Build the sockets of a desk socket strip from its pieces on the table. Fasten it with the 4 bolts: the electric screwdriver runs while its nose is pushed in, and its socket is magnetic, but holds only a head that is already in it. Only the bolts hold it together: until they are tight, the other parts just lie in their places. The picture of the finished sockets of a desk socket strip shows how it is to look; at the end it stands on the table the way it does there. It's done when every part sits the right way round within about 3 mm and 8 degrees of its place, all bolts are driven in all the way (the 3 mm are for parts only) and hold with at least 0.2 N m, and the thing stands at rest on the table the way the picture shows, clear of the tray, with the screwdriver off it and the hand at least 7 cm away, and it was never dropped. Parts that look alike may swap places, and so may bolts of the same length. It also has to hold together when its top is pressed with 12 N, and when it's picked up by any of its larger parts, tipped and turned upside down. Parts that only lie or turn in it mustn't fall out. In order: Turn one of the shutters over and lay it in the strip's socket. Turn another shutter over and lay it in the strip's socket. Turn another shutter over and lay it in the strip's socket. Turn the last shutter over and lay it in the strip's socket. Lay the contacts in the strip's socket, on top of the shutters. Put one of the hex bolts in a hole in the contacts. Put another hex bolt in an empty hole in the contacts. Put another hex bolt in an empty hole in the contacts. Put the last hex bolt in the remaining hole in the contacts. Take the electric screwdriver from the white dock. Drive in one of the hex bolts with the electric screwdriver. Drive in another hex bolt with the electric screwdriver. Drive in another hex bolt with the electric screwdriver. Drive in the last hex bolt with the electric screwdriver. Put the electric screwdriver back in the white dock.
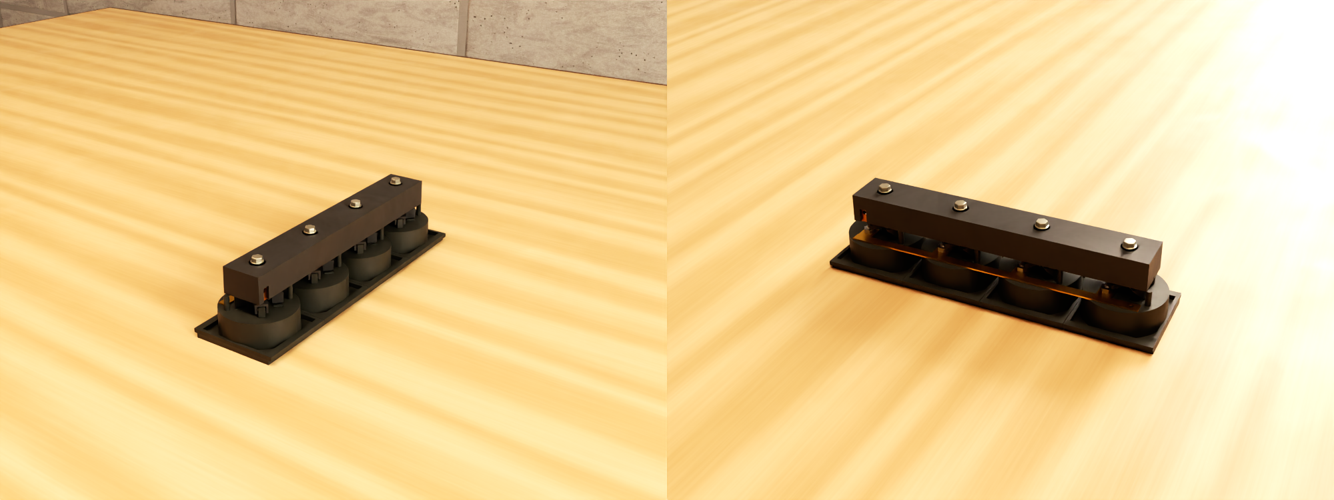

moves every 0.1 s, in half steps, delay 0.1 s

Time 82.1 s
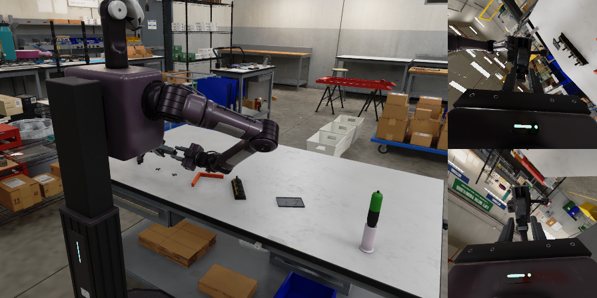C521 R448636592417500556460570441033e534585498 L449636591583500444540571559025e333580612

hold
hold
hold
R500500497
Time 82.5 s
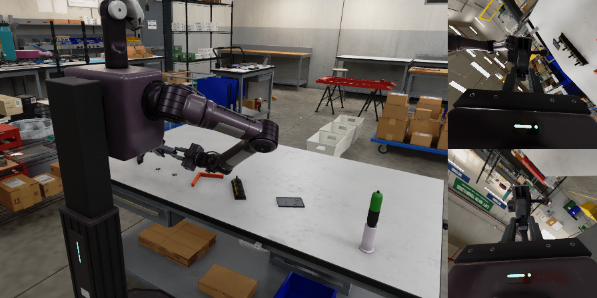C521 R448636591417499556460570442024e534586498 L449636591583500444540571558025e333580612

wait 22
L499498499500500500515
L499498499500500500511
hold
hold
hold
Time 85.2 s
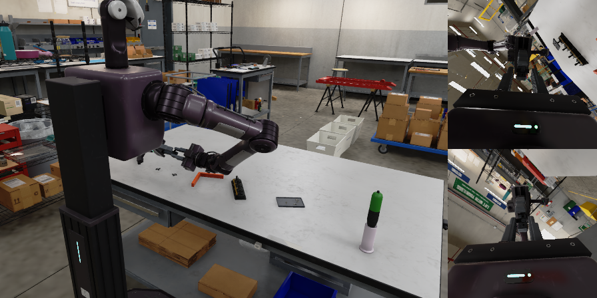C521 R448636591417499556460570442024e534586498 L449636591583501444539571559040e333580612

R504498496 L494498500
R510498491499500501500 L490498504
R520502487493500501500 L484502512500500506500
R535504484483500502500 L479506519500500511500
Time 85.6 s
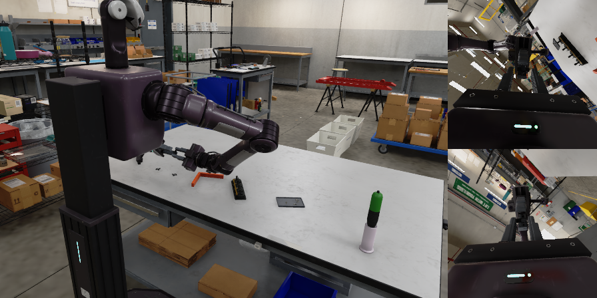C521 R450636590417500556459569441024e534585496 L448636592583501444539571558036e332579612

R549510485470502503500 L481514526500498524500
R557516485457504507500 L485524531501496537500
R563522488446508509500 L493532534502494550500
R565524494437512509500 L501538537503492560500
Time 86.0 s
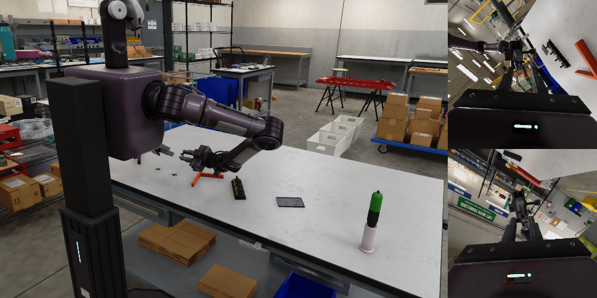C521 R460639588418509557456554428024e536580491 L444639598582515445525577559036e330575611

R567522498435514509500 L504540540504488564500
R567524496436518510500e509468492 L501540540504484564500
R568524494437522509500 L498540540506480563500e541482527
R565522494439524507500e504476496 L498538540509478563500
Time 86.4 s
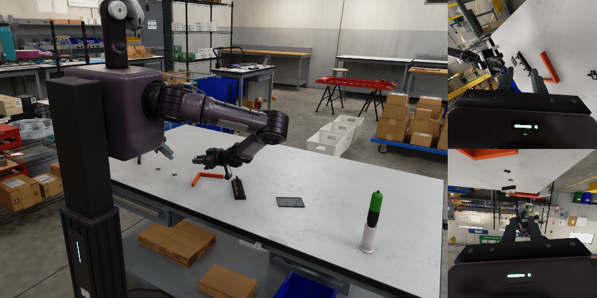C521 R474644587423531556445511418024e538574486 L444648607571553453483578561036e333571615

R565524494439526507500 L500538541512476563500
R567526493439530507500 L497538541512472560500e574490533
R570522496442534505500 L498532542516470556500
R565526494445536505500 L497532544519468556500
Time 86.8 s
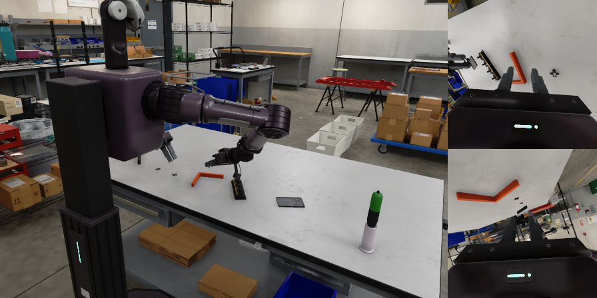C521 R490650586432552551430471435024e539568485 L444657616546583469439555558036e345568621

R565524494446540503500 L495532542521468552500
R568520494446542503500 L497532538522468548500e604496516
R568520491448544502500 L495536530520472539500
R568520491452546501500 L496538522516480529500
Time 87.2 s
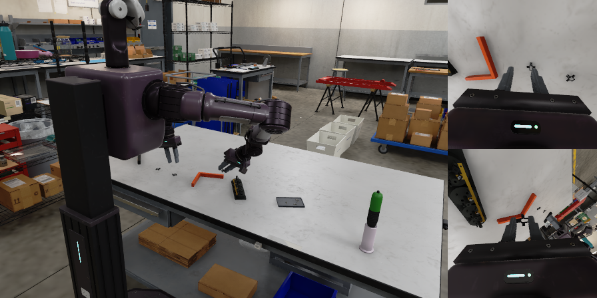C521 R507656585446572543417448482024e539566489 L443665627511599493410513542036e370567626

R567520493455550498500 L495540513511488517500
R564520493456552497500 L498538504507494507500
R561520493461550496500 L499532501
R557524494465548494500 L497522500500500500500
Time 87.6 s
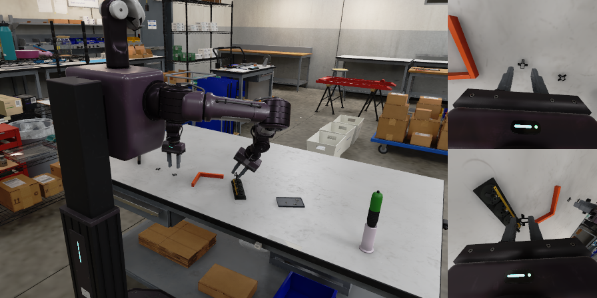C521 R520660584459584535418449527024e539566492 L443673630500600500406500535036e377570625

R547526495473540495500e496500539 L497510500
R534524496480528496500
R520520495489516497500
R506516495
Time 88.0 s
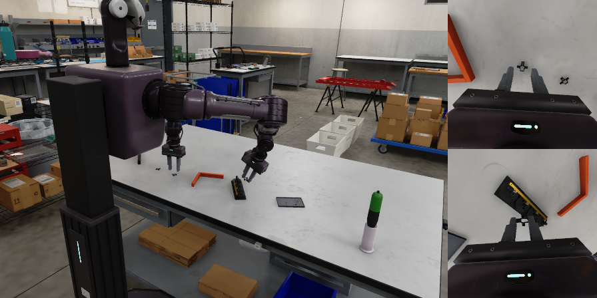C521 R532667583472592525431462561024e538566499 L443676630500600500406500535036e378571625

R500508497500502500500
hold
R497498500
hold
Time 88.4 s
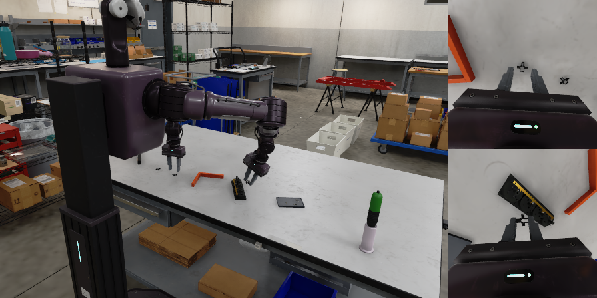C521 R533669582472593525432462563024e538567499 L443676630500600500406500535036e378571625

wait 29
R494498500
R484500501
R474504502
R465510503501500499500
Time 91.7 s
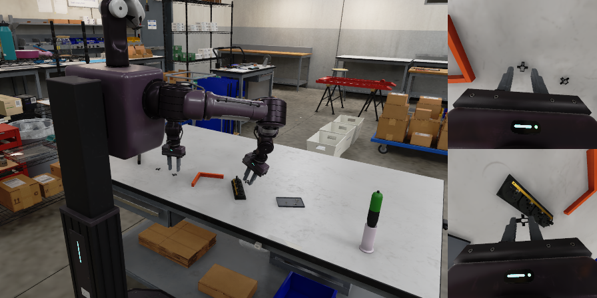C521 R531669583472593525432462562024e538567500 L443676630500600500406500535036e378571625

R463510504
R473508503
R484504501
hold
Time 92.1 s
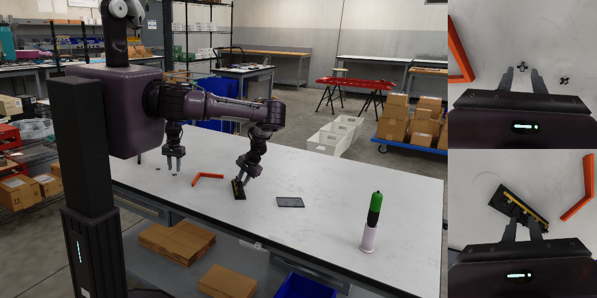C521 R525671583473593526431462562024e538569500 L443676630500600500406500535036e378571625

hold
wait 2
R499500499
R497504500501500499500
R497508500
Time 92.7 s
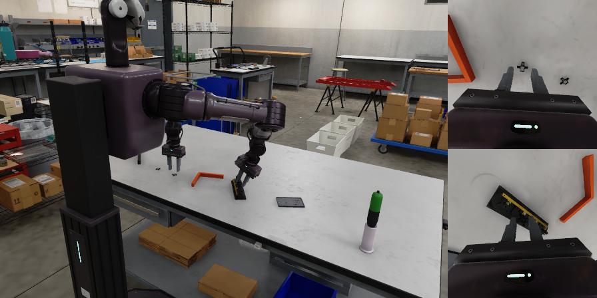C521 R524672584473593526431462562024e538569500 L443676630500600500406500535036e378571625

R497508500
R497506500
R496502501
R496500501
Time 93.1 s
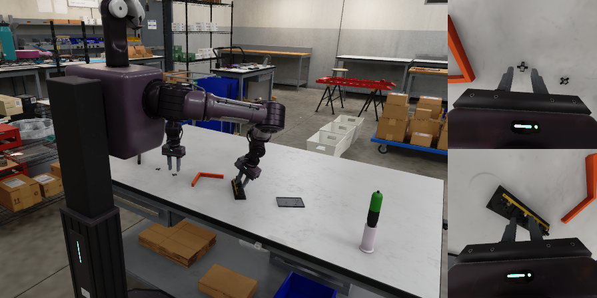C521 R524673584473593526431462562024e537570500 L443676630500600500406500535036e378571625

R494498503
R494498503496502498500
R494500503488504490500
R494500503482502481500
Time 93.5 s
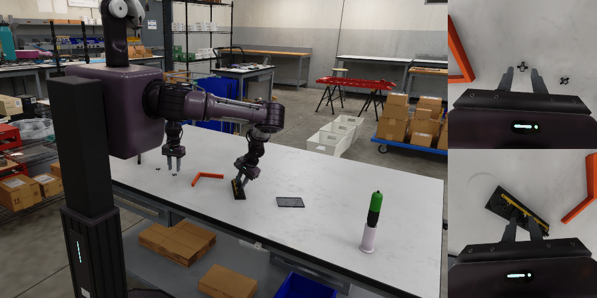C521 R523674584475594524431465564024e537570503 L443676630500600500406500535036e378571625

R494500503478502476500
R496502501478502476500e482490566
R497502500478502476500
R496502498478502476500
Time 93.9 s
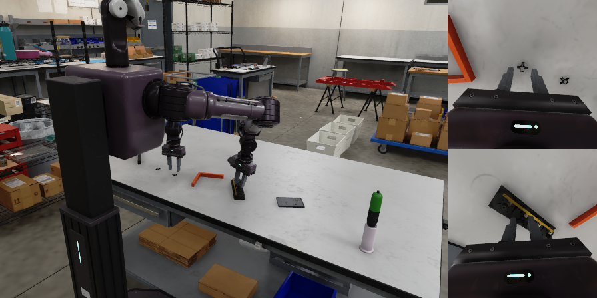C521 R523674585491599509428487569024e534568515 L443676630500600500406500535036e378571625

R496500498482502481500
R497500500493500493500
R497502500501500501500
R497504497
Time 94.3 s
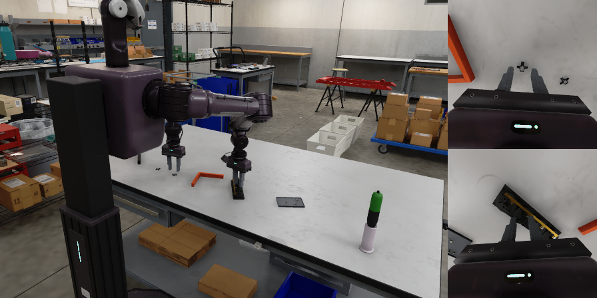C521 R522675585501600499428501570024e531568522 L443676630500600500406500535036e378571625

R499506499
R499508499
R497506500500502500500
R496504498
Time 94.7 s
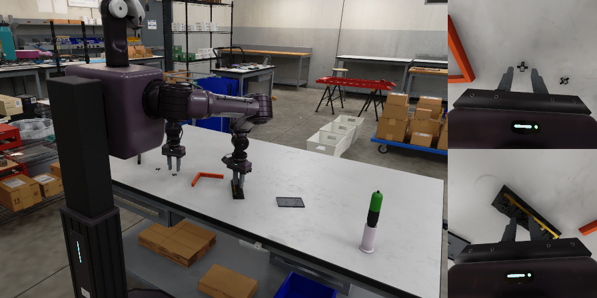C521 R522676585500600500429500570024e531569521 L443676630500600500406500535036e378571625

R496502498501502499500
R497502500
R497500500500502500500
R496502501
